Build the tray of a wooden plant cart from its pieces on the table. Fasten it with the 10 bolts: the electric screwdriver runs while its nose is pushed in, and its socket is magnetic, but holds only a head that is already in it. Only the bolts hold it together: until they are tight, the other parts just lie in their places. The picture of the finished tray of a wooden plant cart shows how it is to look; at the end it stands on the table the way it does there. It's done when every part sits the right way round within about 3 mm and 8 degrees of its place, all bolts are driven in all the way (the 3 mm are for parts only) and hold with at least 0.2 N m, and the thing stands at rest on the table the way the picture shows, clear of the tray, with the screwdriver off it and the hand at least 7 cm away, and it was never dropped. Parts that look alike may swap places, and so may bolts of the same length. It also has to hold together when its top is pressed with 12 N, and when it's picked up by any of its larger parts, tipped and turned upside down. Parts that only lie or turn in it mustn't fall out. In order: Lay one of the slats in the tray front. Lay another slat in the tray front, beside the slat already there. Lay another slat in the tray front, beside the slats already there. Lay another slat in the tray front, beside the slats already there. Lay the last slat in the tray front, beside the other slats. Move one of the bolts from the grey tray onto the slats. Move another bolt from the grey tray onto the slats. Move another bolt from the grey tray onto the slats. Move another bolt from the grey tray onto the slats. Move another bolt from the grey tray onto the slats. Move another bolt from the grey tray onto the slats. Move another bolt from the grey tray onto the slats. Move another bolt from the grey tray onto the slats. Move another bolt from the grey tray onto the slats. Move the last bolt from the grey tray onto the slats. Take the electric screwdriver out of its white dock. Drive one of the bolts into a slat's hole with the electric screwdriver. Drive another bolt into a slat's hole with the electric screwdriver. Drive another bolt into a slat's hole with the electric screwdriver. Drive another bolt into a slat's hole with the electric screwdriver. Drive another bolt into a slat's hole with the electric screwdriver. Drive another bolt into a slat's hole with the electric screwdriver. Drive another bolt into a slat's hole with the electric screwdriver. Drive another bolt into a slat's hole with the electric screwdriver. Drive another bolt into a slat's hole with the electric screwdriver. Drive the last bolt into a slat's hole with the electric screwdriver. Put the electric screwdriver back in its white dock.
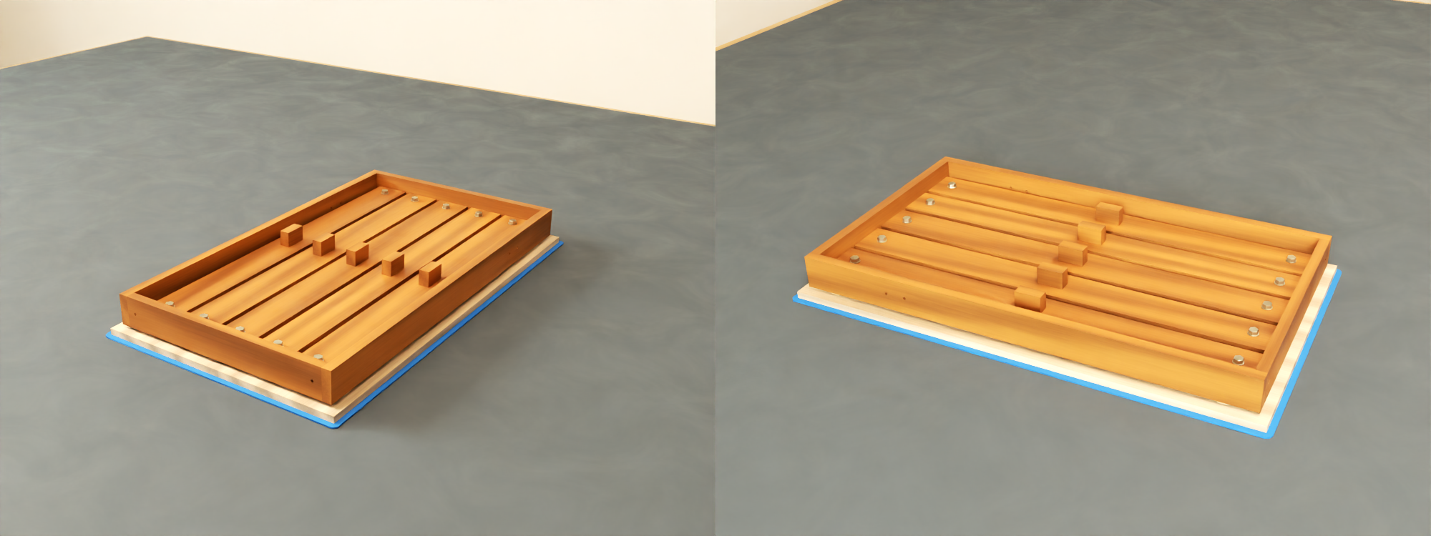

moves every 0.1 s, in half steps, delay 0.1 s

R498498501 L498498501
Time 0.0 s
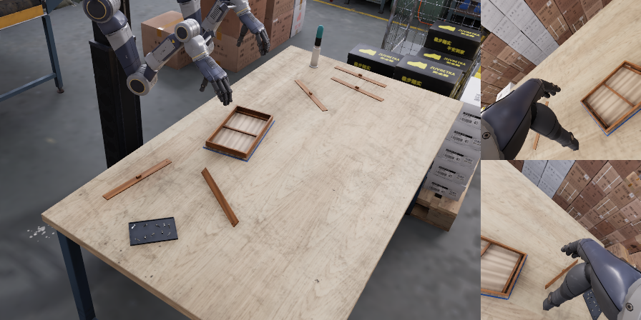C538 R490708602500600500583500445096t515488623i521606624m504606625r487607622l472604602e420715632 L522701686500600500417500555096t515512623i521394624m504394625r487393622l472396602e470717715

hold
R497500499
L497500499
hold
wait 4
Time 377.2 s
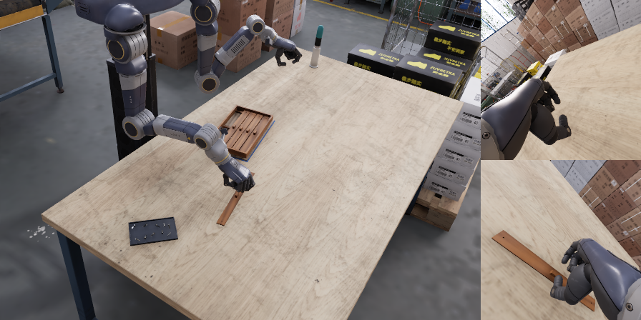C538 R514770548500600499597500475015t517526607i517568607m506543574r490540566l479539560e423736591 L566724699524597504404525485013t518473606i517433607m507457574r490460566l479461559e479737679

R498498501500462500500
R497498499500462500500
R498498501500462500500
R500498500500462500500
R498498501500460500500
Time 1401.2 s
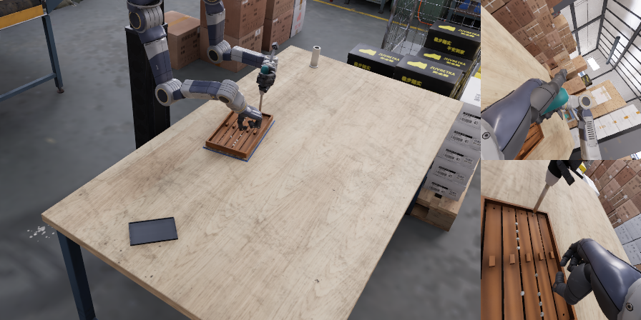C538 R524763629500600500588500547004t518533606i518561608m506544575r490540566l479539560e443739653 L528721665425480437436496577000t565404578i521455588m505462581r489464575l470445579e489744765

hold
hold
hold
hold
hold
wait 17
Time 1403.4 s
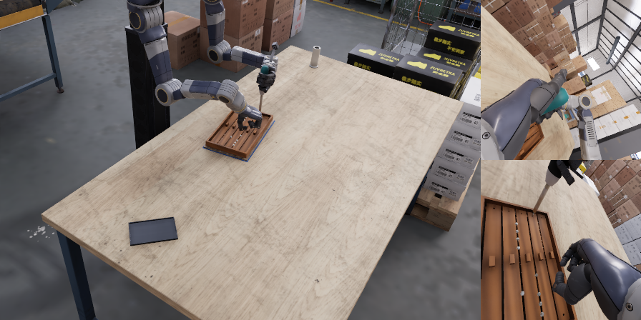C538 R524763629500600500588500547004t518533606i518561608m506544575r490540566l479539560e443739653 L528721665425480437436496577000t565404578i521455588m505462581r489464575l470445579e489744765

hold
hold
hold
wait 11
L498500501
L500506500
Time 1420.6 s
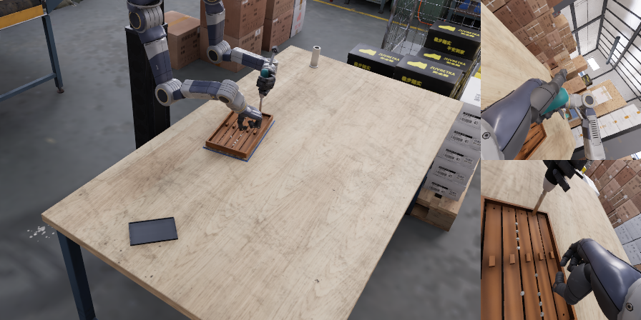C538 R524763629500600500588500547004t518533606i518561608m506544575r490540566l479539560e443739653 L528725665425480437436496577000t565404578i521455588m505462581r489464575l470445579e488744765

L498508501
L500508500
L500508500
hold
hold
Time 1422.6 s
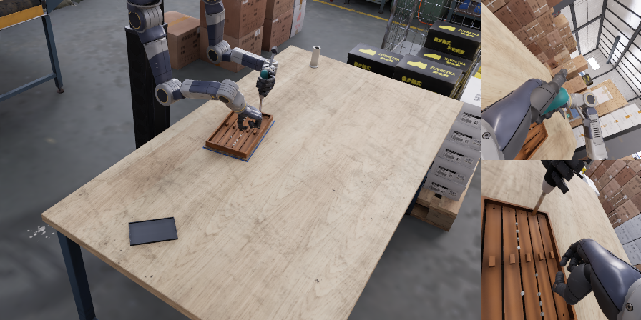C538 R524763629500600500588500547004t518533606i518561608m506544575r490540566l479539560e443739653 L528726665425480437436496577000t566404578i521455588m505462581r489464575l470445579e488744765

hold
L500508500
hold
hold
L499506503
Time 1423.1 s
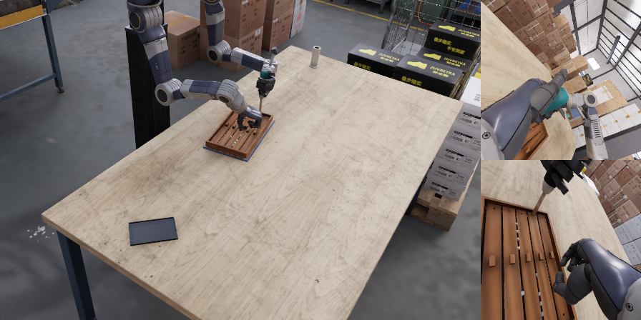C538 R524763629500600500588500547004t518533606i518561608m506544575r490540566l479539560e443739653 L528727665425480437436496577000t566404578i521455588m505462581r489464575l470445579e489744765

hold
hold
hold
hold
L500506500
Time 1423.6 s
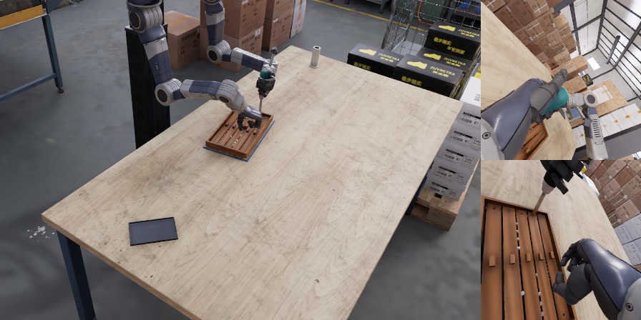C538 R524763629500600500588500547004t518533606i518561608m506544575r490540566l479539560e443739653 L528727665425480437436496577000t566404578i521455588m505462581r489464575l470445579e488744765

hold
hold
hold
hold
hold
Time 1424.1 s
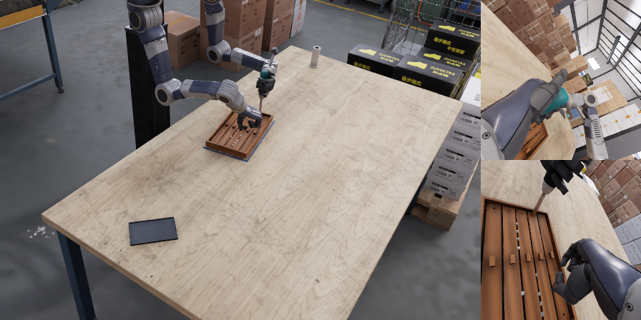C538 R524763629500600500588500547004t518533606i518561608m506544575r490540566l479539560e443739653 L528727665425480437436496577000t566404578i521455588m505462581r489464575l470445579e489744765

hold
L498506501
hold
hold
L501506502
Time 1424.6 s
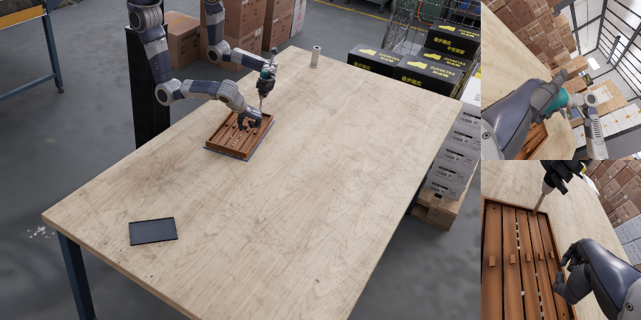C538 R524763629500600500588500547004t518533606i518561608m506544575r490540566l479539560e443739653 L528727665425480437436496577000t566404578i521454588m505461582r489464576l470445579e488744765

Li500502494r500501496
hold
hold
hold
hold
hold
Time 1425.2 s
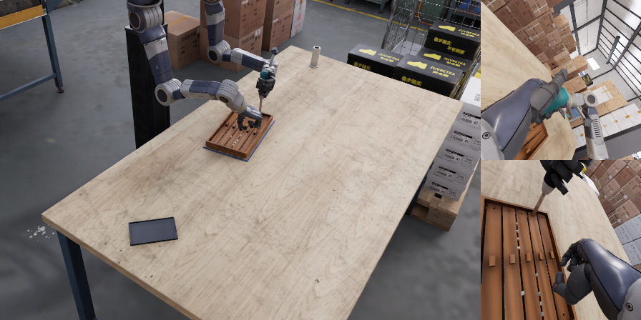C538 R524763629500600500588500547004t518533606i518561608m506544575r490540566l479539560e443739653 L528727665425480437436496577000t566404578i521455588m505462581r489465575l470445579e489744765

hold
hold
hold
hold
hold
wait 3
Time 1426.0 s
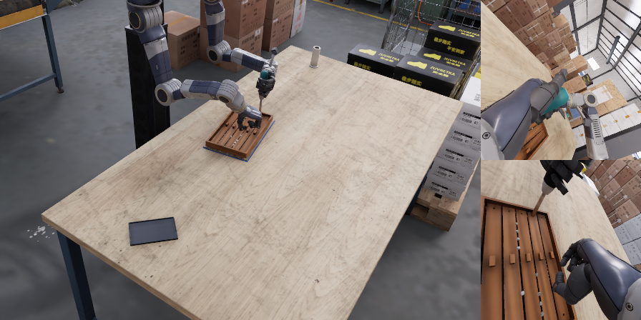C538 R524763629500600500588500547004t518533606i518561608m506544575r490540566l479539560e443739653 L528727665425480437436496577000t566404578i521455588m505462581r489465575l470445579e489744765

hold
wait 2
L498504501
L499500503
L493498500502500496500
L473504487511500484500
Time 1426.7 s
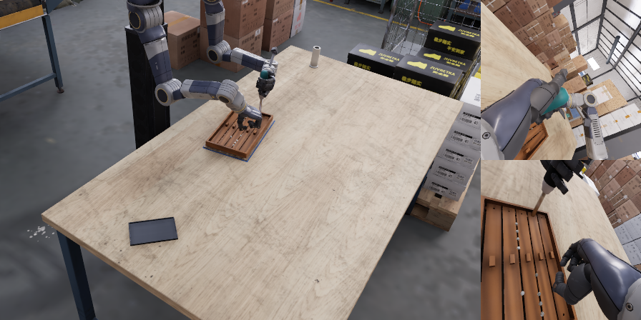C538 R524763629500600500588500547004t518533606i518561608m506544575r490540566l479539560e443739653 L528727665425481437436496577000t566404578i521455588m505462581r489465575l470445579e488744765

L454512477517500470500
L448518474519500467500
L449520475519500467500
L452524476517500468500
L458522479515500472500
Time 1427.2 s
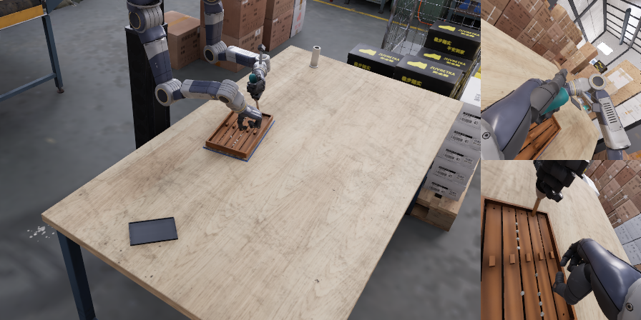C538 R524763629500600500588500547004t518533606i518561608m506544575r490540566l479539560e443739653 L516732658423510437436502577000t566404578i521455588m505462581r489465575l470445579e485745765

L470516486512500478500
L484504494506500487500
L499484503499500498500
L508472509497500507500e515498505
L508474509495500510500r500500497
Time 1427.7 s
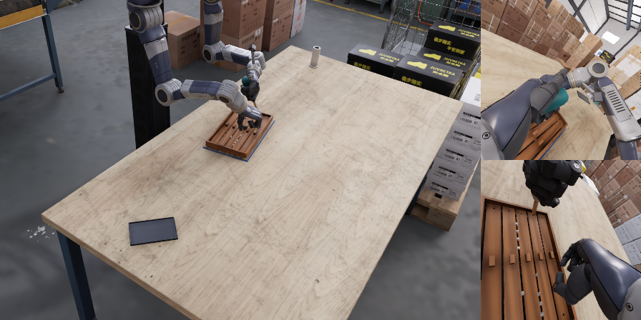C538 R524763629500600500588500547004t518533606i518561608m506544575r490540566l479539560e443739653 L511734656425522437437505577000t565404578i521455588m505462581r489465575l470446579e483745765

L504482510494500513500
L501482509490500518500m500500494
L502476511488500522500
L501474513487500525500
L503472512486500526500r500500497l501501499
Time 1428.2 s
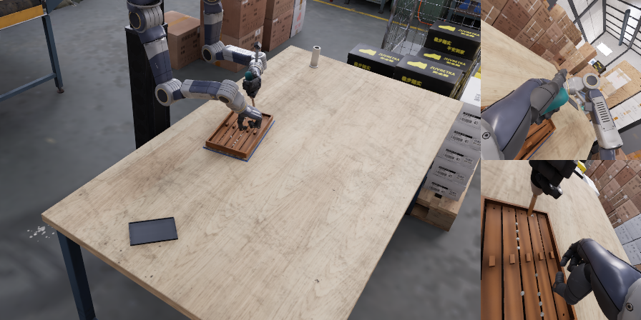C538 R524763629500600500588500547004t518533606i518561608m506544575r490540566l479539560e443738653 L513727658423503436436501577000t565404578i521455588m505462581r489465574l470446579e483745765

L502474511487500525500
L500478512490500521500
L501484509491500515500
L499488506495500510500r500500497l500501499
hold
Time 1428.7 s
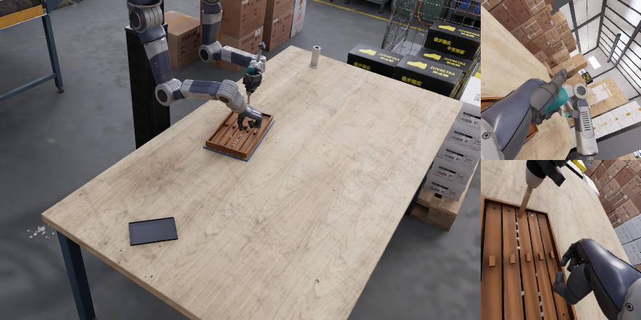C538 R524763629500600500588500547004t518533606i518561608m506544575r490540566l479539560e443738653 L513721660425481437436496577000t565404578i521455588m505463580r489466574l471446579e479745765

hold
hold
Lr500500497
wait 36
Ll500501499
hold
hold
hold
Li500501494
hold
hold
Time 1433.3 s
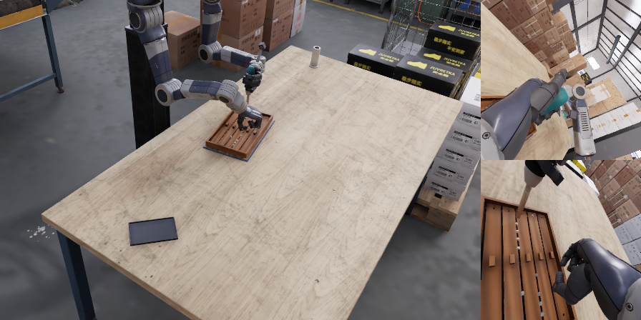C538 R524763629500600500588500547004t518533606i518561608m506544575r490540566l479539560e443738653 L513720661425480437437495577000t565404578i521456588m505463580r489466574l470447578e478745765

Lr500500497
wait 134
L498502501499500498500
L498508504497500499500
L498512504497500499500
L498512504496500498500
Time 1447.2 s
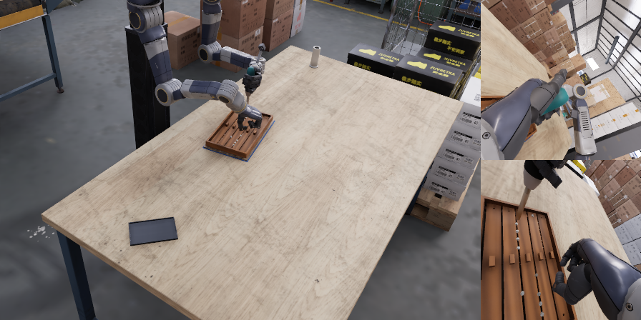C538 R524763629500600500588500547004t518533606i518561608m506544575r490540566l479539560e443738653 L513722661425479437437496577000t565404578i521456588m505463580r489466574l470447578e478745765

L497510502496500498500
hold
hold
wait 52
L499500503
L499502503
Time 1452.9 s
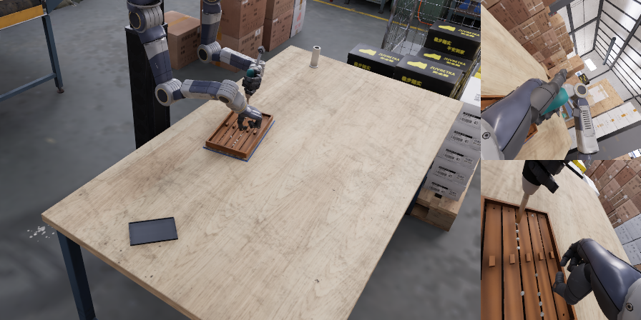C538 R524763629500600500588500547004t518533606i518561608m506544575r490540566l479539560e443738653 L513724661425478438437498577000t565404578i521456588m505463580r489466574l470447578e477745765

L499504503
L497504502
hold
hold
hold
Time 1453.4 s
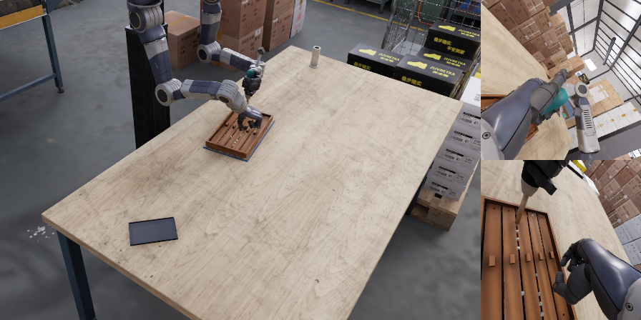C538 R524763629500600500588500547004t518533606i518561608m506544575r490540566l479539560e443738653 L513725661425478438437498577000t565404578i521456588m505463580r489466574l470447578e477745765

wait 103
L498500501
L499502503
L498502501
L498502501
L496502500
L496504500
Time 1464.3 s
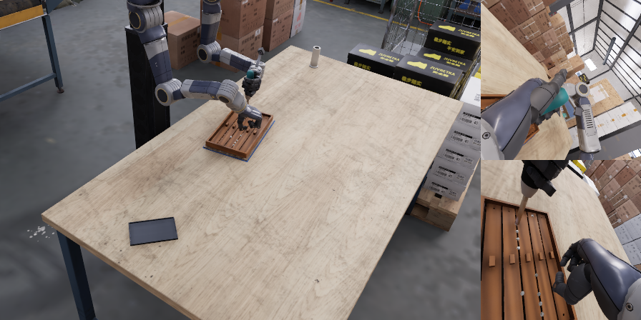C538 R524763629500600500588500547004t518533606i518561608m506544575r490540566l479539560e443738653 L513726661425478438437499577000t565404578i521456588m505463580r489466574l470447578e477745765

L496506500
hold
hold
L498504501
hold
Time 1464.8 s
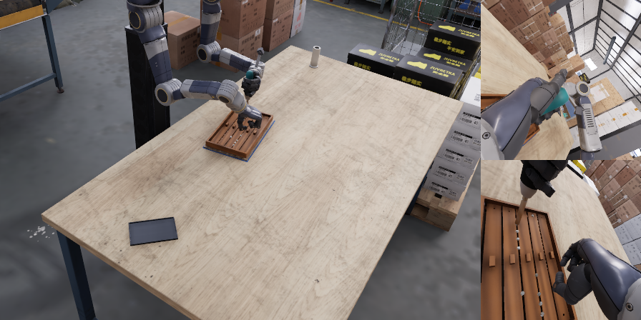C538 R524763629500600500588500547004t518533606i518561608m506544575r490540566l479539560e443738653 L513726661425479438437499577000t565404578i521456588m505463580r489466574l470447578e477745765

hold
L498502501
hold
hold
hold
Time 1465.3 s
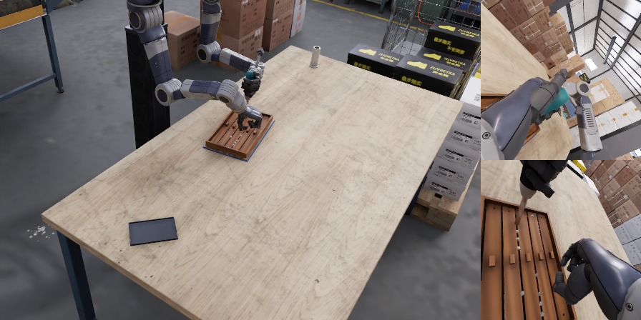C538 R524763629500600500588500547004t518533606i518561608m506544575r490540566l479539560e443738653 L513726661425479438436499577000t565404578i521456588m505463580r489466574l470447578e476745765

hold
L498502501
hold
L498504501
hold
